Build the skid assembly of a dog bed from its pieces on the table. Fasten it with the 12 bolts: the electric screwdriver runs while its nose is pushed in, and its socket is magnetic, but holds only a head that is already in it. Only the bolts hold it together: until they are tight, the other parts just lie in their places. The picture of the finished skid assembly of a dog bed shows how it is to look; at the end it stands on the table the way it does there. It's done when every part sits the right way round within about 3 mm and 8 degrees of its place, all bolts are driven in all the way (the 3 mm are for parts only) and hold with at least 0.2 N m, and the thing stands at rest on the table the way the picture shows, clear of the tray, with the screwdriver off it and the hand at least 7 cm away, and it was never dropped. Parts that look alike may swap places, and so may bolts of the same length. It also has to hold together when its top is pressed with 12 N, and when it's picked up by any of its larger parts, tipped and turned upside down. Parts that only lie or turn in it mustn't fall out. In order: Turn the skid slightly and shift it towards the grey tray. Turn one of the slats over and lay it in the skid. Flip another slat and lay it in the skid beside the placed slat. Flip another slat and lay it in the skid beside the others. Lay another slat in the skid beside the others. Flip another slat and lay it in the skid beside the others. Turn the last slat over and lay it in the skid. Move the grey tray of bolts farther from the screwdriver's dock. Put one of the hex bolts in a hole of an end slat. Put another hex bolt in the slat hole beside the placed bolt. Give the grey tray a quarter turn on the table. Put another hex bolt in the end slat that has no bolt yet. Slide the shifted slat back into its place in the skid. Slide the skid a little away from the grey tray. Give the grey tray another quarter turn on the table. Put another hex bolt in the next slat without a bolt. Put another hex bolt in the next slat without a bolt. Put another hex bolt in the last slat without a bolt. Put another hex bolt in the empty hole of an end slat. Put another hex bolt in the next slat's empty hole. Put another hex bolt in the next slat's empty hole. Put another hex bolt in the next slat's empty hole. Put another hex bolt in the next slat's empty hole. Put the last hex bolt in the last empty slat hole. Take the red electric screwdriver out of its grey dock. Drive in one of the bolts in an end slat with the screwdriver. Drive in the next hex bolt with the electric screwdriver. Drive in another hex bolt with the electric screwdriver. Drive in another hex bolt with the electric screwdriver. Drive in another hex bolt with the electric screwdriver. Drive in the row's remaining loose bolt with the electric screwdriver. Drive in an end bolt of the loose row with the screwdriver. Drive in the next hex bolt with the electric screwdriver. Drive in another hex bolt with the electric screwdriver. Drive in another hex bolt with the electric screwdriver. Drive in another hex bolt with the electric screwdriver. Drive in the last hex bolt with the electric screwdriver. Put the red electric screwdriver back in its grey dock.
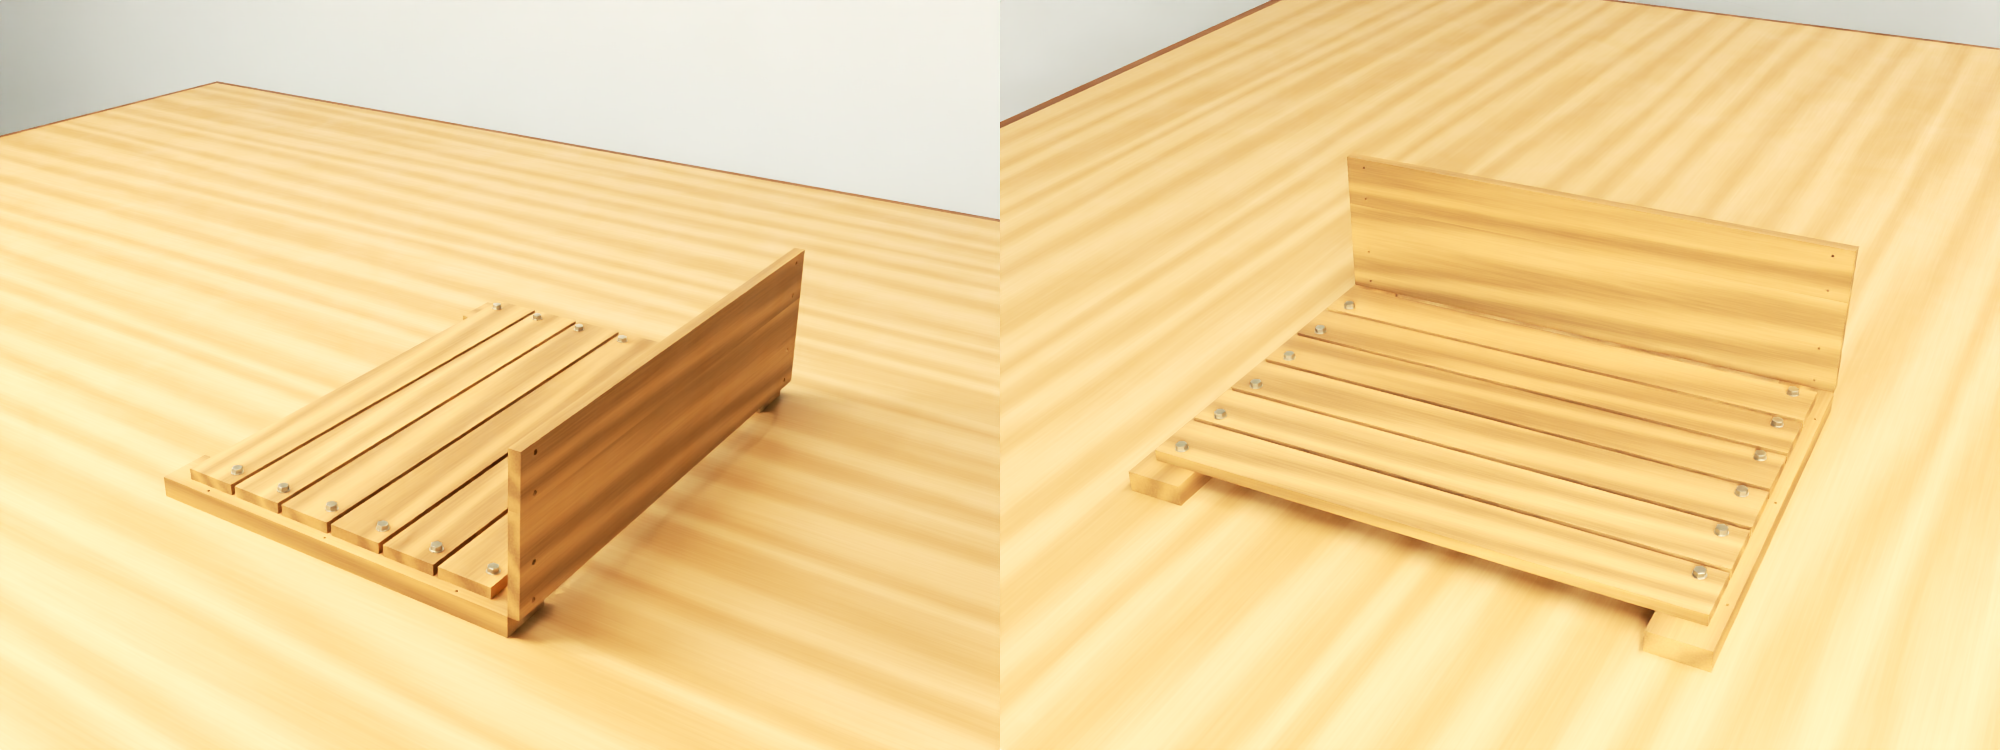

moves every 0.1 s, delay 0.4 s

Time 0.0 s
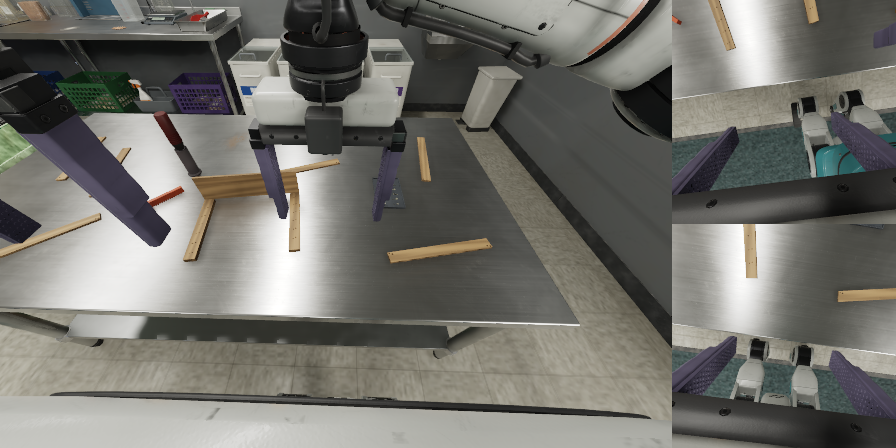C550 R497562306500600501600500498128e570512298 L437545282502600500600498495128e377488241 E502551

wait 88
R499500498499501501500
R496501495497503503500
R494502492494506506500e507503500
R491501488492508508500
R489500484490510509500e511505499
R486498481486513511500
R483494480483516513500e517508498
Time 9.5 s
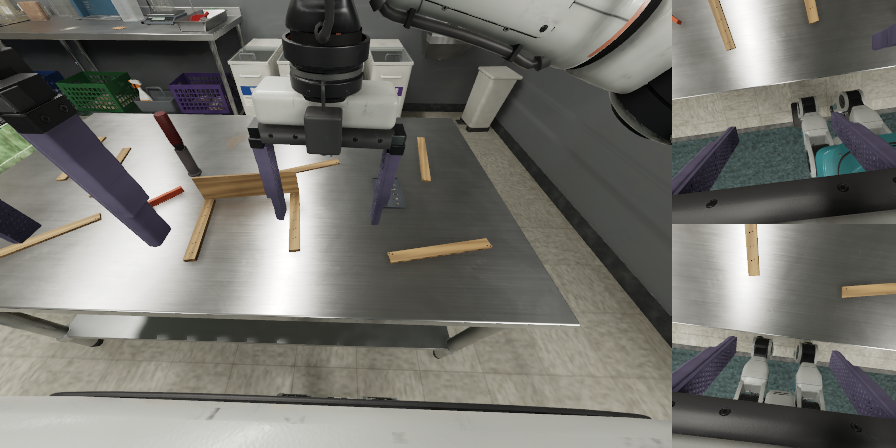C550 R496563304495600496600505493128e572513298 L437545282502600500600498495128e377488241 E502551

R481489478480519514500
R480482477477522514500e522511497
R479475479473524515500e524511495
R479468483469526515500e526513493
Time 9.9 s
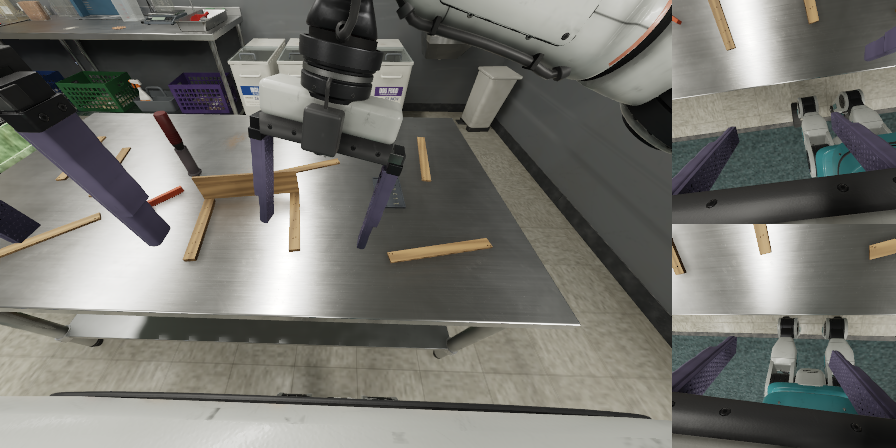C550 R489561296476595479594517471128e577515298 L437544282502600500600498495128e377488241 E502551

R480460489464528515500e527516492
R482452498460530515500e528516490
R487446508455530514500
R494442521450530513500e529518486
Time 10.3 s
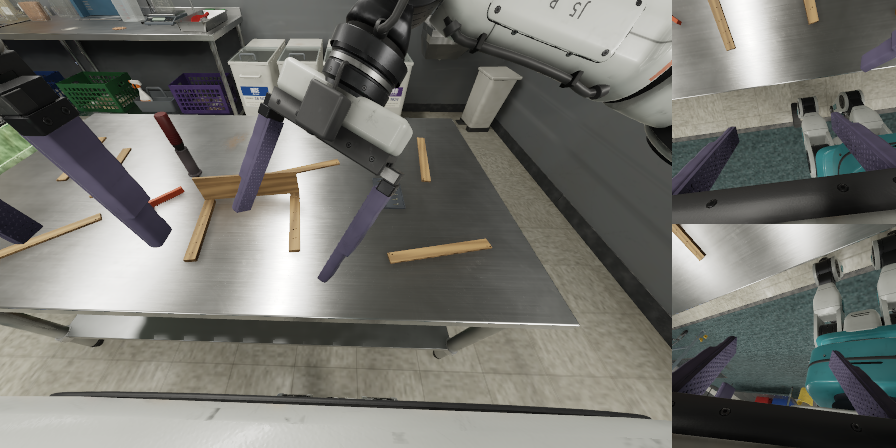C550 R480550287445573459572516432128e587520296 L437545282502600500600498495128e377488241 E502551

R502441536446531513500
R511446550442530514500e531517479
R523454564439529515500 Le501504499
R535466575436528516500 Le502507499
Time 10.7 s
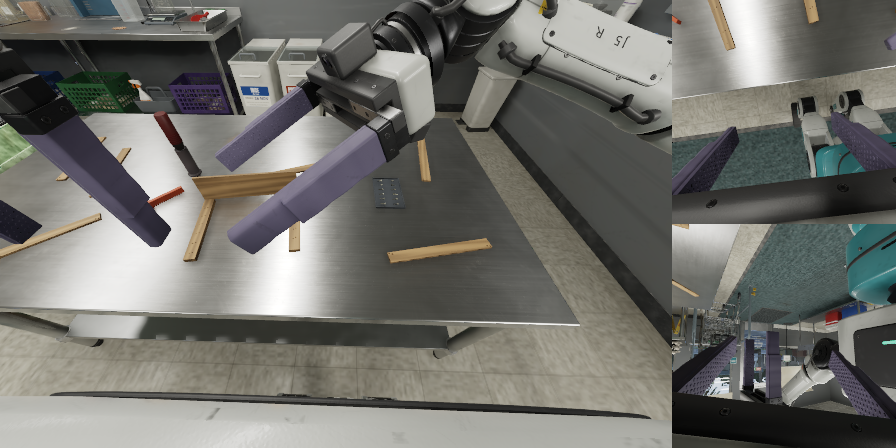C550 R474527291414528458534470411128e600528291 L437545282502600500600498495128e377488241 E502551

R546482582434527518500
R555498585434526520500
R561514580437525521500
R563530572440525520500
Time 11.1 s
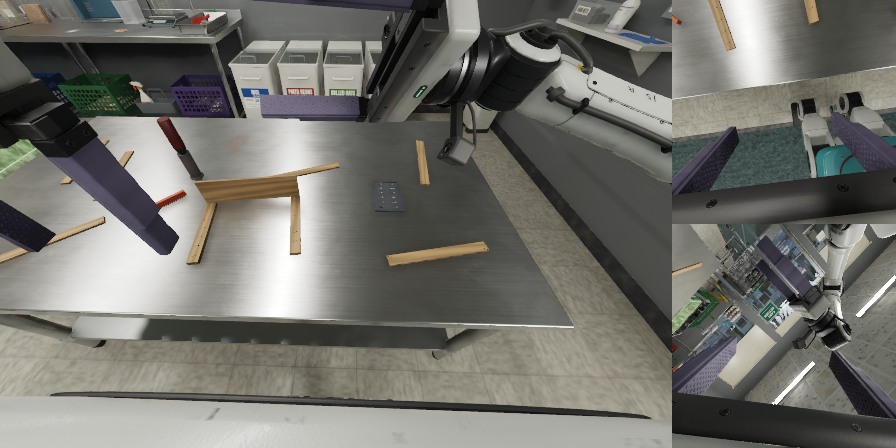C550 R484509319401485498515409461128e613537281 L437547282502600500600498495128e377489242 E502551

R562541561444524519500e515497480
R560548549450525517500
R556552537455524513500
R552548526460523508500
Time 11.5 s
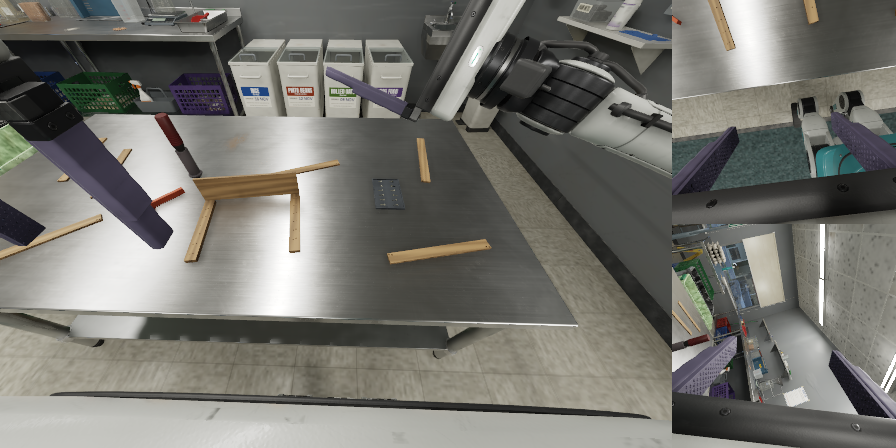C550 R510514354418482554545421542128e623538269 L437546282502600500600498495128e377488242 E502551

R549543519466522503500
R546535513471520499500
R543527507475518496500
R539520500478515494500
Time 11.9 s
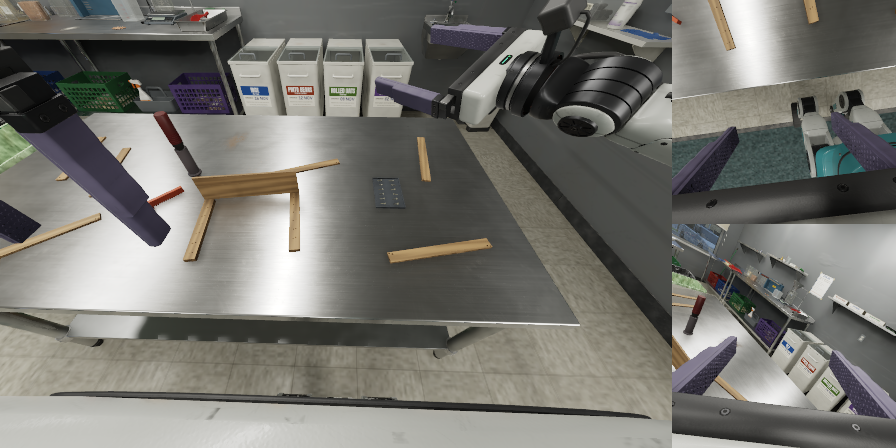C550 R536535371445516582577472558128e626535264 L437545282502600500600498495128e377488241 E502551

R536516493478513493500
R531513486478511493500
R527510481479509494500
R524508477480507495500
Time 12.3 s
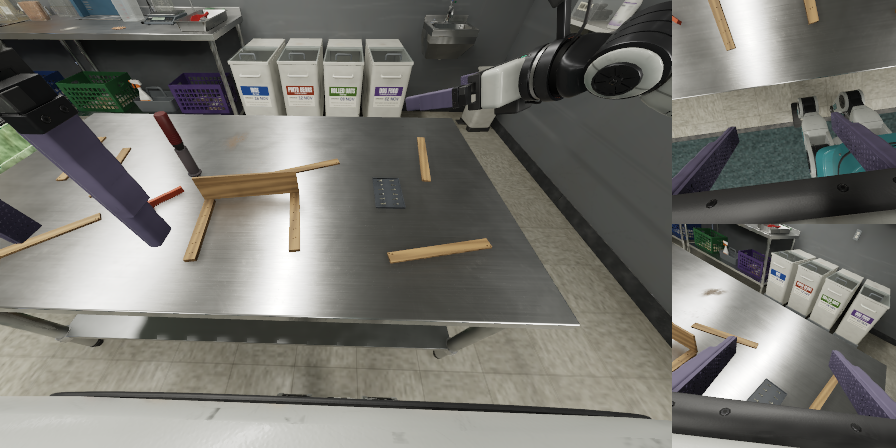C550 R555548373469551580590489542128e625530266 L437545282502600500600498495128e377488241 E502551

R522506474481506496500
R521503473482506497500
R520502473483506497500
R519502474485506497500
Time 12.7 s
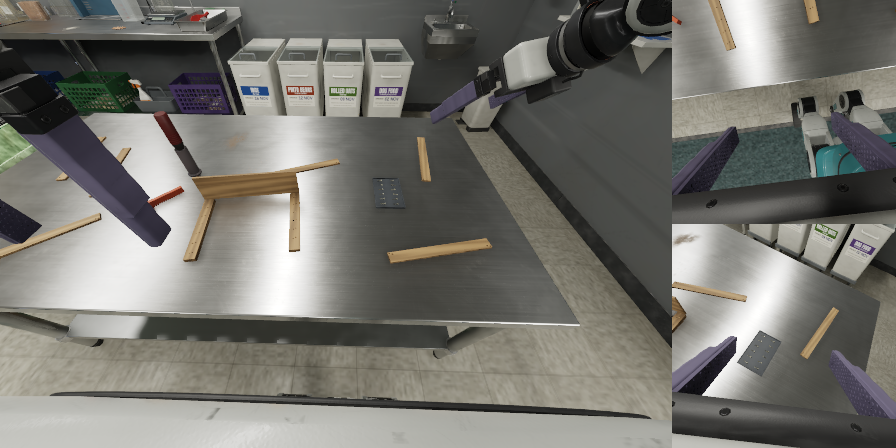C550 R568552365484576563595494532128e623525268 L437545282502600500600498495128e377488241 E502551

R518502475486506498500
R517502477487505499500
R515501479489504499500e499501502
R512500482491504499500
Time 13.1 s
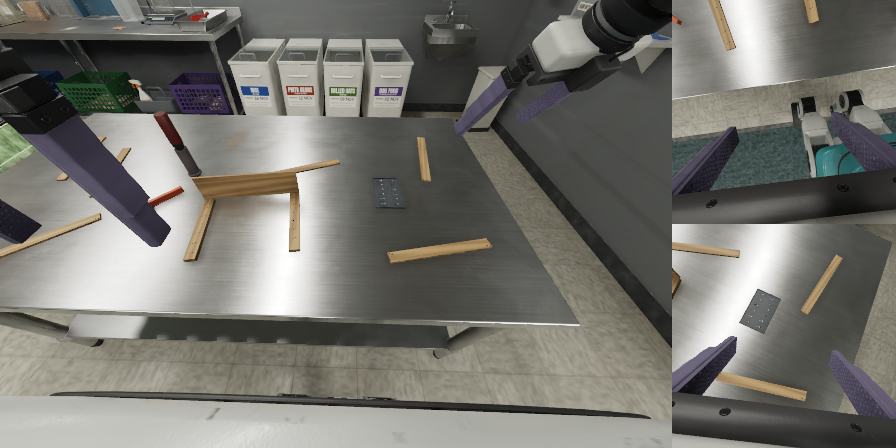C550 R576553353492590543597497524128e622521269 L437545282502600500600498495128e377488241 E502551

R510501486492504499500
R508500489494503499500
R505500493496501499500
R503500496498501500500
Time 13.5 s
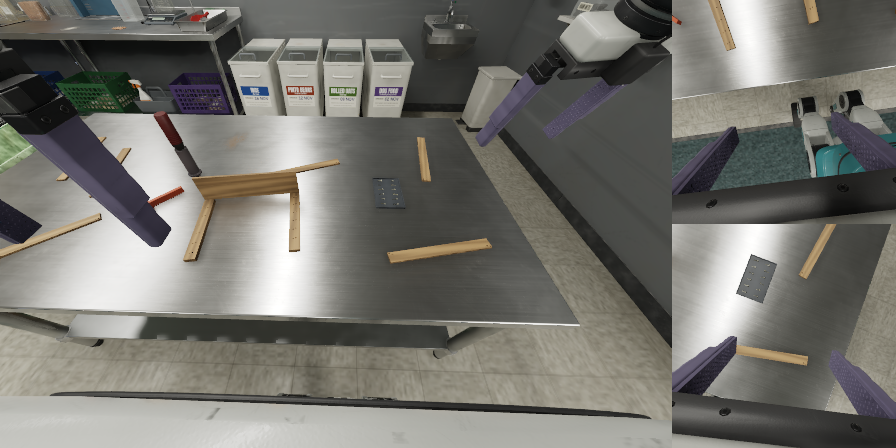C550 R583554343495596528598500518128e622521269 L437545282502600500600498495128e377488241 E502551

hold
hold
hold
hold
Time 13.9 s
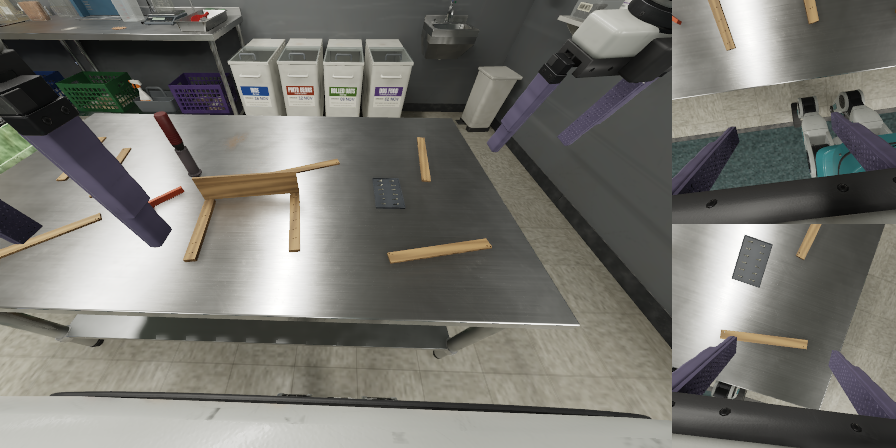C550 R585554339497598521599500515128e622521269 L437545282502600500600498495128e377488241 E502551

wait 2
L501500500
L503500499499498498500
L507501498499496495500e499502496
L511501497498495492500
L515500496497492490500e496504494
L520499496496489487500e496503492
L525497496495487484500e494506491
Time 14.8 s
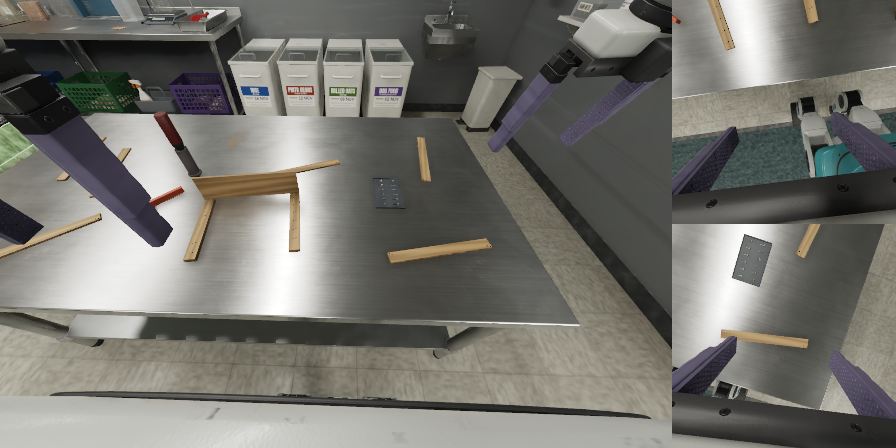C550 R585554339497598521599500515128e622521269 L438545282504600499600496497128e377488241 E502551

L528494497493485481500e493508491
L531489499492482478500e492510489
L534483502490479475500e491511488
L535476506488477472500e491513489
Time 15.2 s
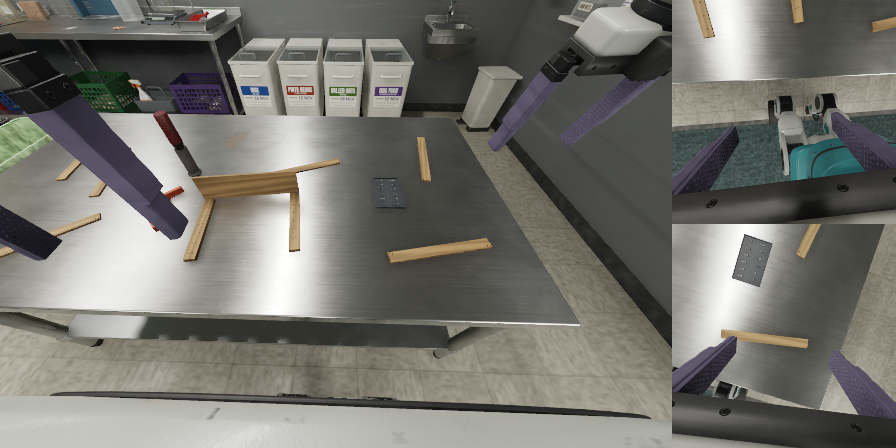C550 R585553339497598521599500515128e622520269 L446545280522598496597479511128e375490238 E502551

L534468511486475470500e491515489
L530461517483474468500e491517490
L524454524479473466500e491519491
L515448532476471464500e491520491
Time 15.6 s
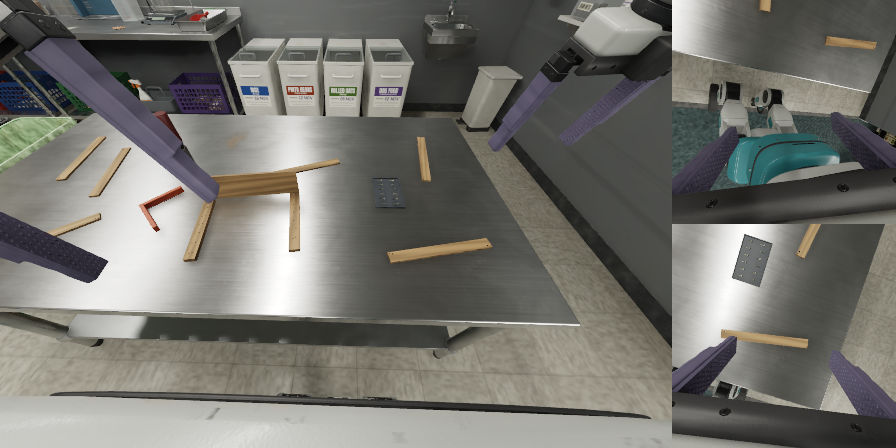C550 R585553339497598521599500515128e622520269 L461539280556583495576451543128e372495233 E502551

L504446540473471462500e490522492
L491448548469472460500e491524494
L478454555465472459500
L465464561462473458500e492526497
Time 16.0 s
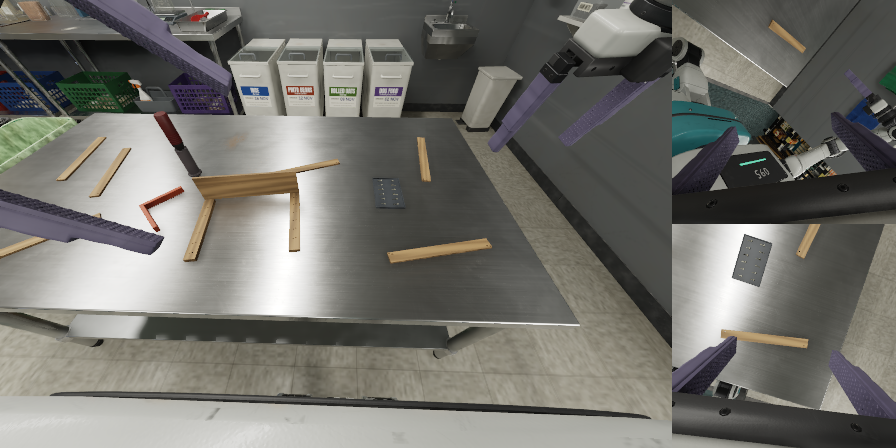C550 R585553339497598521599500515128e622520269 L474519290589546507522445580128e368502228 E502551

L455478564460475456500
L448489565461477456500
L446495563467479459500
L450504559471481464500
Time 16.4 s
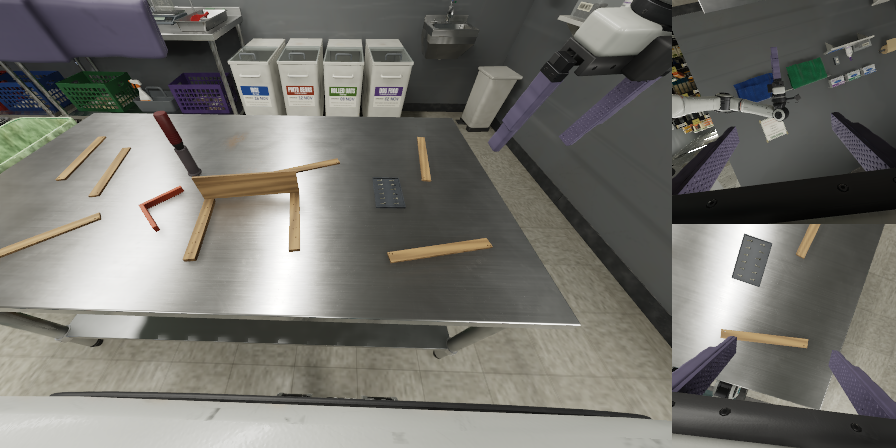C550 R585553339497598521599500515128e622520269 L468496313593499538462498593128e364512226 E502551

L461515553471485467500
L474523545469489470500
L487527538468493472500e505529533
Re499500501 L501530528468497475500
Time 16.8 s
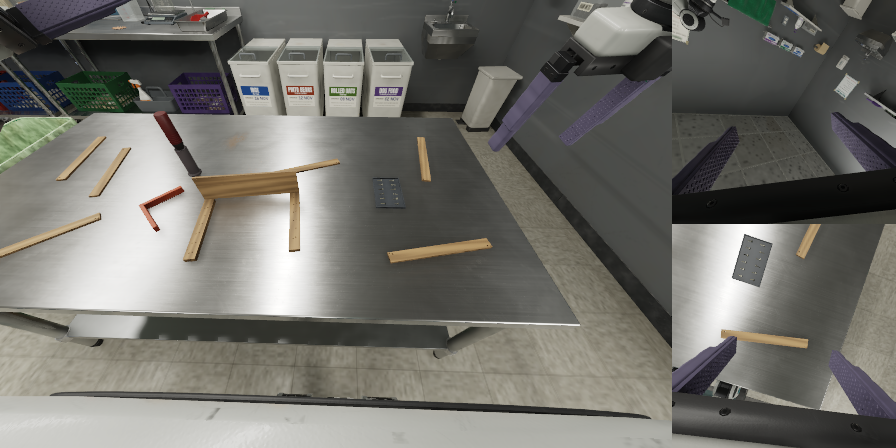C550 R585553339497598521599500515128e622520269 L444491342565478572460571558128e362526231 E502551

L510534520467498477500e509516534
L520540513465500480500
L515541509463497481500e511500530
Re500501501 L502550509459492481500e510495526
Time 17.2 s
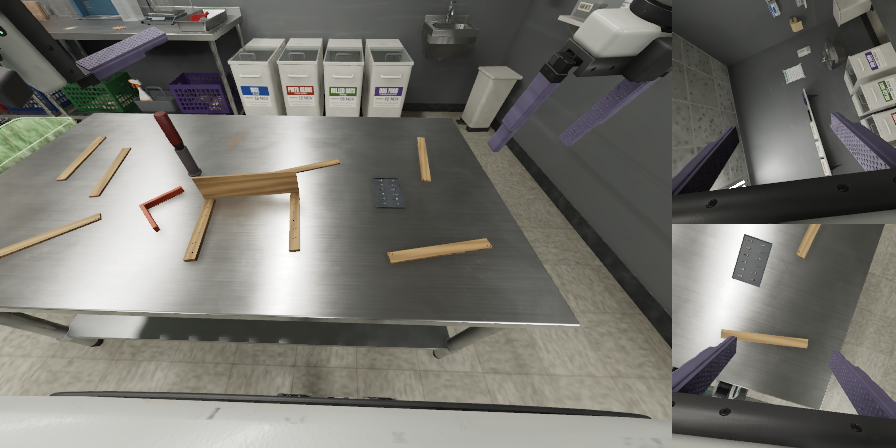C550 R585554339497598521599500515128e622521269 L433505361547493588495599511128e364542246 E502551

L491551508459486482500e509491523
L488548502461483484500e509490521
L488541495463481486500e509487519
L488535489466480489500e509485518
